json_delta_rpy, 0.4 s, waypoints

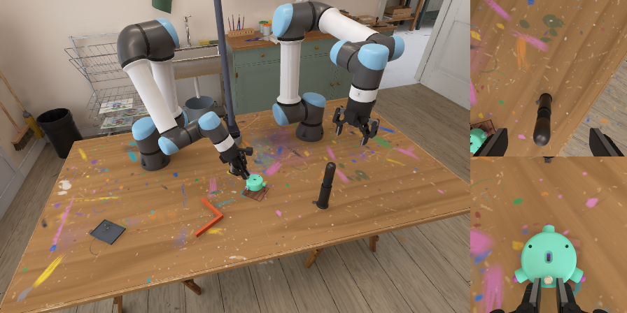R 368 -22 93, 24 42 -88, 85 -53 -2, 17. L 520 324 313, -2 0 -100, 87 50 -1, 82. Camera 1172 -193 853, -77 13 -63, 21 98 -6

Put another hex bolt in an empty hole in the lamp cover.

{"right": {"position": {"x": -3.1, "y": -5.1, "z": 26.4}, "rotation": {"roll": -0.1, "pitch": 0.0, "yaw": 0.0}}, "left": {"position": {"x": 0.0, "y": 0.0, "z": 0.1}, "rotation": {"roll": 0.0, "pitch": 0.0, "yaw": 0.1}}}
